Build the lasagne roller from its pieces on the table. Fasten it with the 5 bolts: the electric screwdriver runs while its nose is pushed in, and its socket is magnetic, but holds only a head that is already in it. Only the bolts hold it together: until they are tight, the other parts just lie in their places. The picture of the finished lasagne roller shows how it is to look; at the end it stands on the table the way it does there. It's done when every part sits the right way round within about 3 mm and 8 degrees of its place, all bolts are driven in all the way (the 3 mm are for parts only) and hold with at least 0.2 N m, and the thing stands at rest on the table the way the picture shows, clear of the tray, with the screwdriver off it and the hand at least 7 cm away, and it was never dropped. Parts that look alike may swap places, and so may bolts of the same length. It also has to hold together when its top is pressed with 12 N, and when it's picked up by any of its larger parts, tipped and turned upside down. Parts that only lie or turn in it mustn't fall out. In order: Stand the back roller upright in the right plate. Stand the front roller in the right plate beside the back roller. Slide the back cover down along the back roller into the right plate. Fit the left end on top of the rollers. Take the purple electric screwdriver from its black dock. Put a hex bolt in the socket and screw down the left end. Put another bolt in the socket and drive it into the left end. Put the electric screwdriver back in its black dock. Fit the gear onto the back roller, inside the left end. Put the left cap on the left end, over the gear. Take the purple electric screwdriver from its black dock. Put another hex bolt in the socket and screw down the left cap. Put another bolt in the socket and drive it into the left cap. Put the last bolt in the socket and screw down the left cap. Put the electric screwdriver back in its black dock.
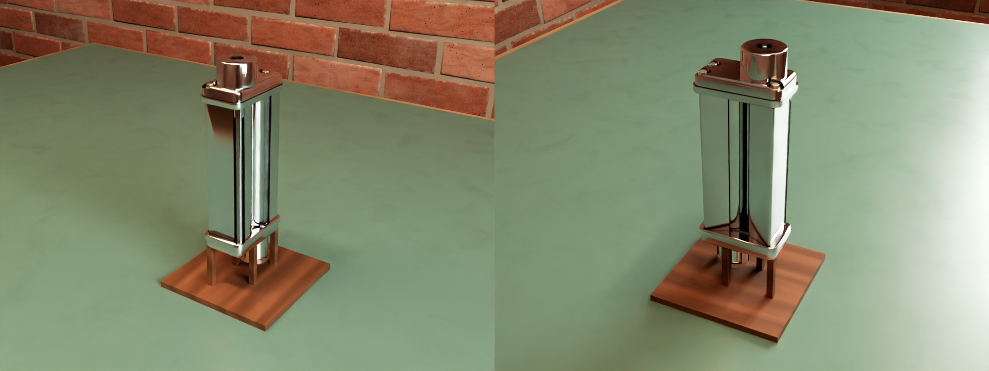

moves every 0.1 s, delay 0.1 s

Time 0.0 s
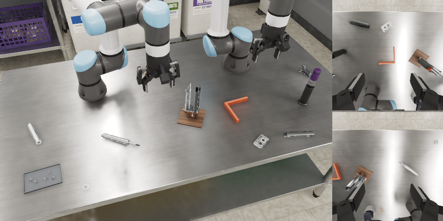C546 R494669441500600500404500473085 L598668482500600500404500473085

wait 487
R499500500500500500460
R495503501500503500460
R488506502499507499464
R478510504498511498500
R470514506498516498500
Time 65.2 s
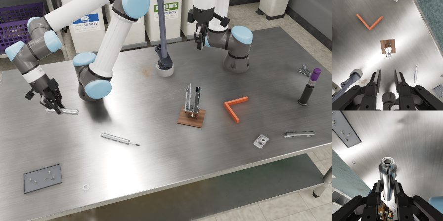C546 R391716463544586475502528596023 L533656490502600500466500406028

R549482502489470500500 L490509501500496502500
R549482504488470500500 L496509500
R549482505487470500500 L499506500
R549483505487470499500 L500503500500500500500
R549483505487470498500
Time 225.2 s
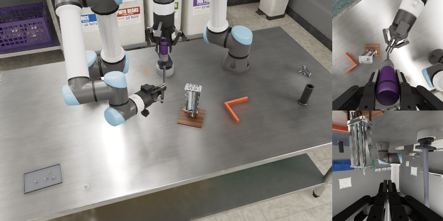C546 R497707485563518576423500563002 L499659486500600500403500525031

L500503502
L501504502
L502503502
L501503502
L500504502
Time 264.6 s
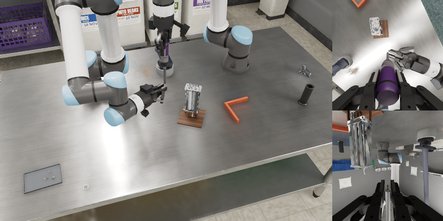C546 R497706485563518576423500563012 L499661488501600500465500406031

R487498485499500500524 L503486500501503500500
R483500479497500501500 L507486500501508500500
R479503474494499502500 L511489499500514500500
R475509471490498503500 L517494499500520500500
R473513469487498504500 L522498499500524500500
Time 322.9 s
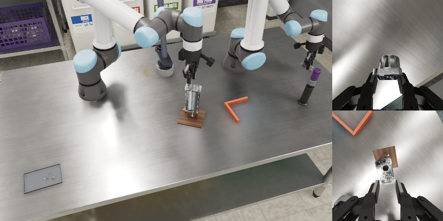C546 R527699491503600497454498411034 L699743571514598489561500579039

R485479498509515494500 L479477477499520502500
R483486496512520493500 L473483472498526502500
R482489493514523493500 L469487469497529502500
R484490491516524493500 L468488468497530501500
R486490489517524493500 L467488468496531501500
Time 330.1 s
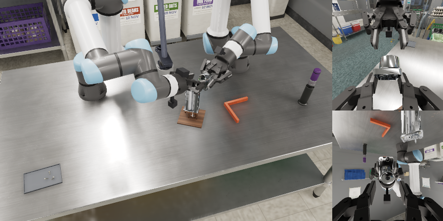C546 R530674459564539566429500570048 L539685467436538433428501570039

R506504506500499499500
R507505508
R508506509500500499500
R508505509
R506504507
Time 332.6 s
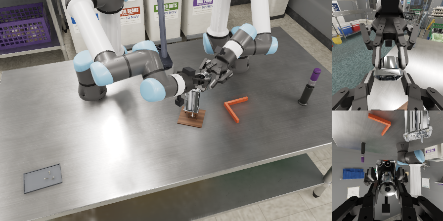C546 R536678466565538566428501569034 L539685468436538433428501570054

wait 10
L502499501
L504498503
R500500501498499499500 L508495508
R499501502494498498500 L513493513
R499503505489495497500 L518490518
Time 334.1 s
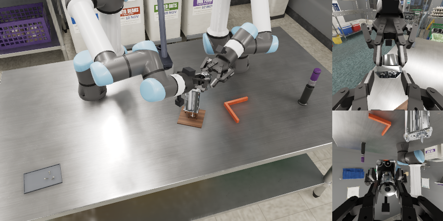C546 R536679466564538566428503569034 L541685469436538433428500570054

R498505507483492497500 L522488521501500500500
R497505510478490496500 L528489522503499500500
R496505511475488495500 L533493522506498499500
R497507511474486494500 L538498519510497498500
R497507511475484495500 L543503516514496498500
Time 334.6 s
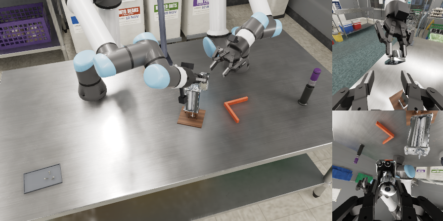C546 R535681470558555561419529551034 L555679480436540434427498569054

R496506512476483496500 L546507515516495498500
R496506511476483497500 L548509515517494497500
R496506512476481498500 L550510514518493496500
R496507511477480498500 L550511514519492496500
R496506511478479499500 L550511514519492496500
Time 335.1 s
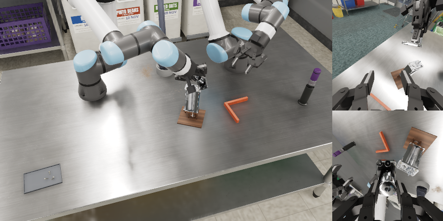C546 R533685477545576547413549504034 L580683489444559442421482559054

R496506512479478500500 L551510514518491496500
R496506512480478501500 L551510514517491495500
R496506511481477502500 L551511513517491495500
R496506511482476503500 L552511513517490495500
R496506511483476504500 L552511514517490494500
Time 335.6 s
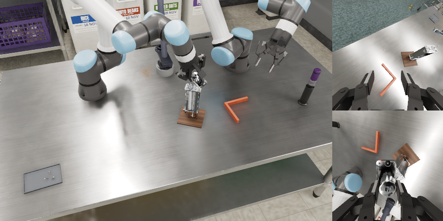C546 R530689483528591530423540450034 L607689496457578455411472537054

R496506511484475505500 L551511514516490494500
R496506511485475506500 L550510514515489494500
R496506511486476507500 L551510513515489493500
R497507510488478507500 L552509513514489492500
R497509508491481506500 L553510513514488492500
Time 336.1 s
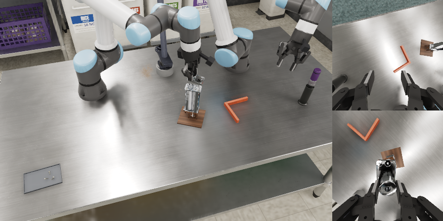C546 R528692489509599510454514412034 L634694504472592472404474511054

R498510506493486505500 L553510514513487491500
R499508504496492503500 L552510514513487491500
R500506501 L551510513512488491500
R500503500500499500500 L547510511511489491500
L541509510510490492500
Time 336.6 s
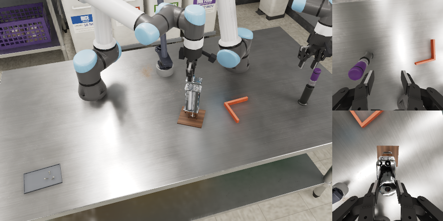C546 R527697491501600501474501403034 L662699512489599489402488485054

L531506508507493493500
L521504505505495495500
L512502502503497496500
hold
hold
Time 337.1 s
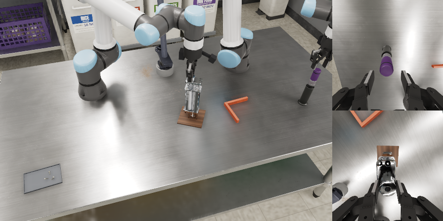C546 R527697491501600501475501403034 L676702515499600500404499472054

hold
hold
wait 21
R500500501
R500501501
R500503500499500500500
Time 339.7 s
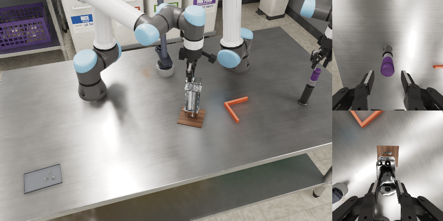C546 R527697491501600501475501403034 L676702515500600501404501472054

R500505500
R500507500499500501500
R500507500
R500506500
R500504500
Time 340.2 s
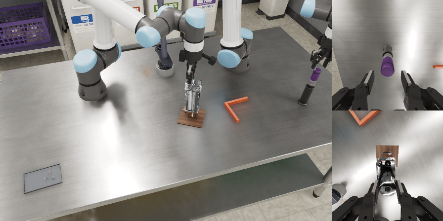C546 R527700491499600500475499403034 L676702515500600501404501472054

R500503500
hold
hold
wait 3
R500501500
R500503500
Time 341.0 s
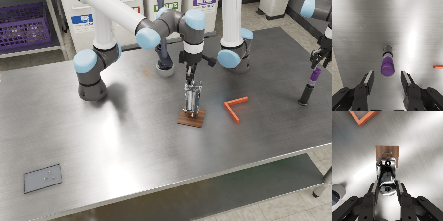C546 R527702491500600500475499403034 L676702515500600501404501472054

R500504500
R500505500
R500505500
R500505500
R500505500
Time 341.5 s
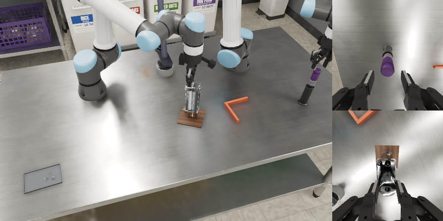C546 R527704491500600499475499403034 L676702515500600501404501472054

R501505500
R501505500
R500505500
R500500500
hold
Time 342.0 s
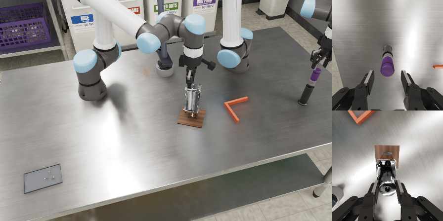C546 R527706491500600500475500403034 L676702515500600501404501472054

hold
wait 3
R500500500500500500514
R501500500500500500512
hold
hold
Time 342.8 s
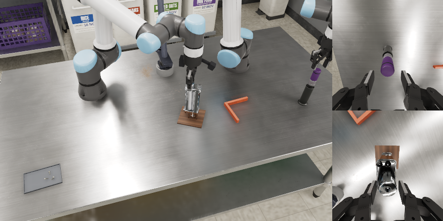C546 R527706491500600500475499403046 L676702515500600501404501472054

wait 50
L500501500
L500504500
L500508500
L500513500
L500517501
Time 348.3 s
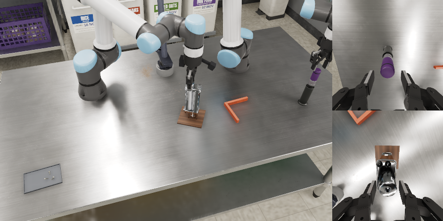C546 R527706491500600500475499403046 L676704515500600501404500472054

L500520501499500500500
L500521500
L500518500
L500514500
L500510500
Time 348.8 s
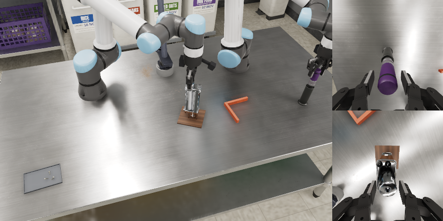C546 R527706491500600500475499403046 L676714515500600500404500472054

L500507500
hold
L500501500
hold
L500501500500500500460
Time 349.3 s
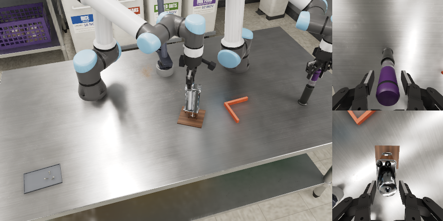C546 R527706491500600500475499403046 L676718515500600500404500472054

L500500500500500500460
L499500500500500500460
L500501500500500500490
L500500500500500500490
L500500500500500500490
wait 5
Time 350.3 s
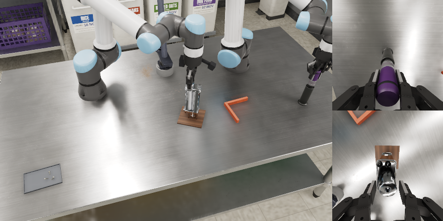C546 R527706491500600500475499403046 L676718515500600500404500472031

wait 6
R500499500
R500497501
R499494501
R499487500
R500480499
R498476497
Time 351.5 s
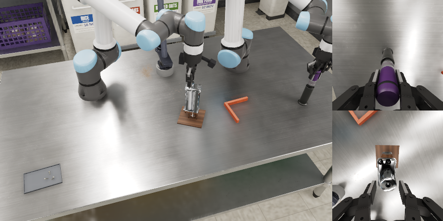C546 R527702491500600499475499403046 L676718515500600500404500472031

R493476496500501500462
R484483492500503500500
R476494487500504500500
R468504481500506500500
R462512478500507500500
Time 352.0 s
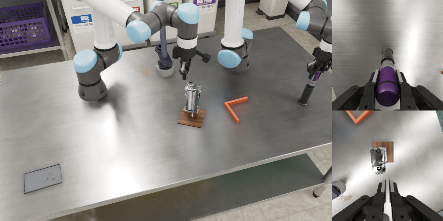C546 R519694487500600499470500405006 L676718515500600500404500472031

R458516477500507500500
R457517477500508501500
R457517477500508501500
R457518476500507501500
R457518476499507501500
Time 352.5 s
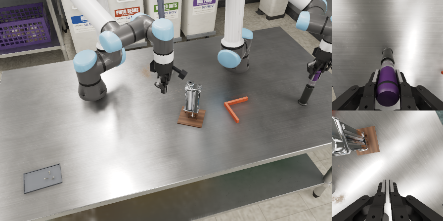C546 R496703474501600500457501410006 L676718515500600500404500472031

R457518476499508501500
R457518476499508501500
R457518476500508500500
R457517477500508500500
R457517476499508501500
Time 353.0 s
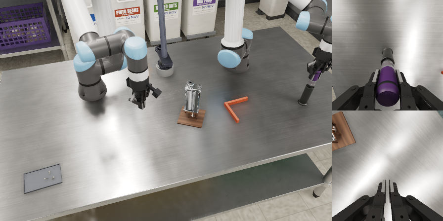C546 R472713461501600501444501417006 L676718515500600500404500472031

R458518476499507501500
R458518477500507501500
R457518476500508501500
R458517476499508501500
R459517476499507501500
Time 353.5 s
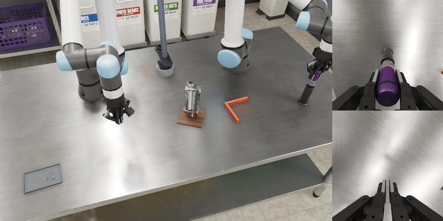C546 R449722449501600501432501426006 L676718515500600500404500472031

R458518476499507501500
R457518476500508501500
R457517476500508501500
R458517475499507501500
R458517475499507501500
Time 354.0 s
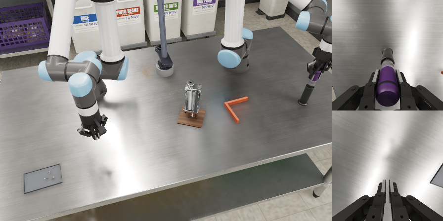C546 R426732436501600501423501437006 L676718515500600500404500472031

R457518475499508501500
R457518475500508501500
R457518475500508501500
R457518475500508501500
R458518475499507501500
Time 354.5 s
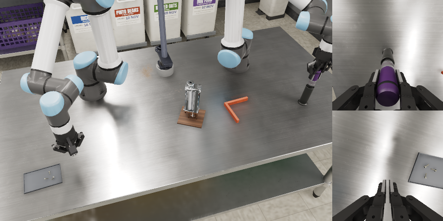C546 R403741423501600501414501449006 L676718515500600500404500472031

R458518476499507501500
R462516479499507501500
R467514481500506501500
R476510486500504501500
R485506491499503501500
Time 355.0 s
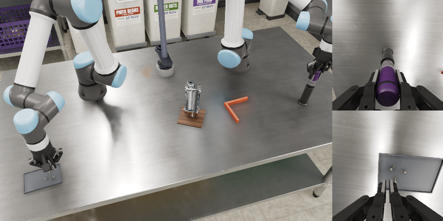C546 R382750411501600501409501459006 L676718515500600500404500472031

R492502495
hold
R500500500500500500500
hold
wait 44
R500501500500500500503
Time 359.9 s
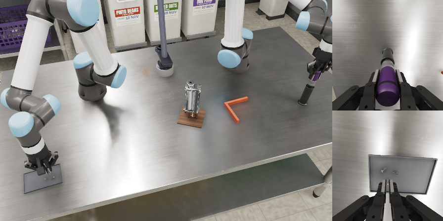C546 R380751410500600500408500461006 L676718515500600500404500472031

R500502500
R500504500500501500500
R501505499500502500500
R501505499
R500505500500501500500
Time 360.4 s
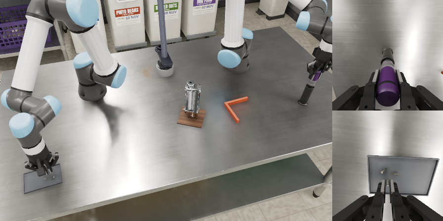C546 R380752410500600500407500463008 L676718515500600500404500472031

R500506500
R500506500
R500505500
R500503500
R500502500
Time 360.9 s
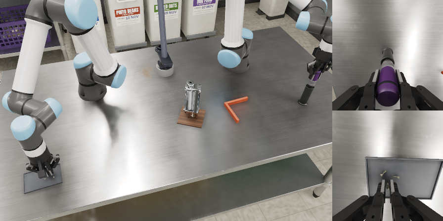C546 R380755410500600500407500463008 L676718515500600500404500472031

hold
R500502500
hold
R500502500
hold
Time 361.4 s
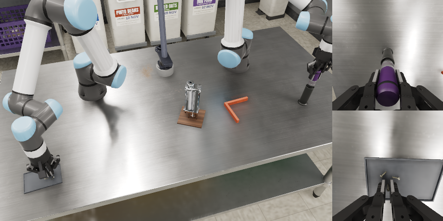C546 R380756410500600500407500463008 L676718515500600500404500472031

R500500500
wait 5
R500500500500500500492
hold
hold
hold
hold
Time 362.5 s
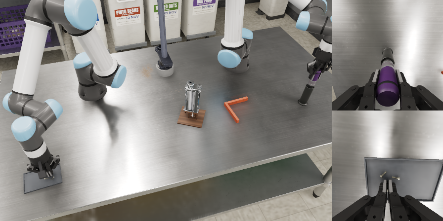C546 R380756409500600500407500463002 L676718515500600500404500472031

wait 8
R500498500 L500499500
R500496500 L500497500
R501491501500501500500 L500491500
R504487503501501499500 L500484500
R510483506503502498500 L501475500
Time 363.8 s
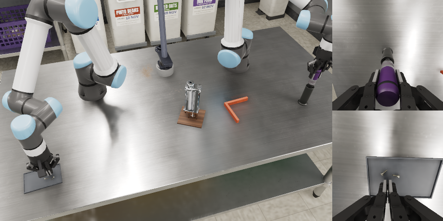C546 R380754410500600500407501464002 L676715515500600500404500472031

R518482511506505496500 L501468500501500500500
R526481517508507495500 L501462500
R535483523510509493500 L500457500
R540485526512510492500 L499455499
R542485528514511492500 L498456499
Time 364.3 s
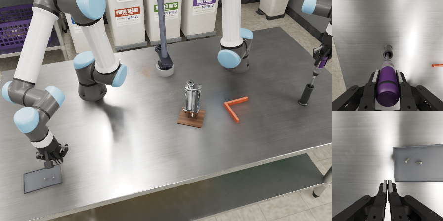C546 R394744419510599512404512477002 L676696515501600500404501472031

R543484528514511492500 L493459499
R543485528514510492500 L486463498500501500500
R544485529515510493500 L476469496500502500500
R544486529516510493500 L466476494500503501500
R544486528515510494500 L459482493500504501500
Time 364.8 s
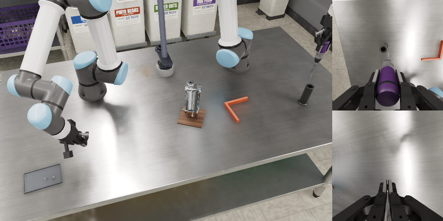C546 R417736434526591533404527501002 L668676514501600501403501474031

R544485527516510494500 L454485492500504500500
R542484527516510494500 L452487492500504500500
R542484527516509494500 L452489491499505501500
R543485527516509495500 L452490491499505501500
R542485527517508496500 L451490491500504501500
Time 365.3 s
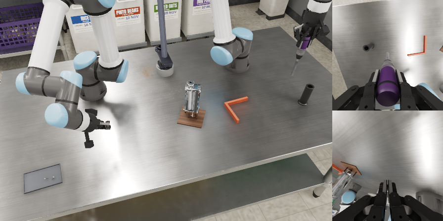C546 R441728449541576550409532526002 L643669510501600500402501482031

R543485529518508496500 L450490491500504501500
R543485528518508496500 L451491491500504501500
R543485528518507496500 L451491491499505501500
R543485527518507497500 L450492491499505501500
R542485527518507497500 L449492492500504501500
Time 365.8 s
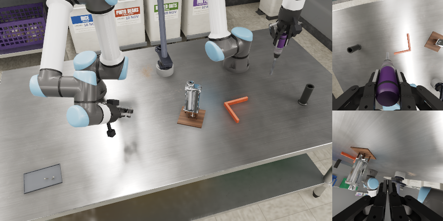C546 R464719464552555565415524547002 L616664505501600500400501491031

R542484527518506497500 L450493492500504501500
R542484527518505497500 L450494492500505501500
R542485527518505498500 L449494492500505501500
R539486525517504498500 L449493491500504501500
R534487522516503498500 L449493491499504502500
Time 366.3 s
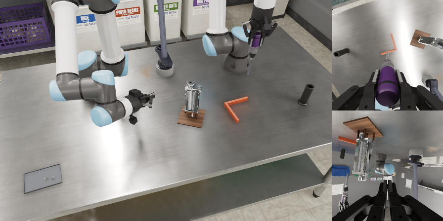C546 R487711479559531574420509560002 L588661501502600501400502499031

R526490516512503498500 L449494491499504502500
R519493511508503499500 L449494491500504501500
R510497506505502499500 L449494490500504501500
R504499502 L449494490500505501500
R500500500501500500500 L449495490500505501500
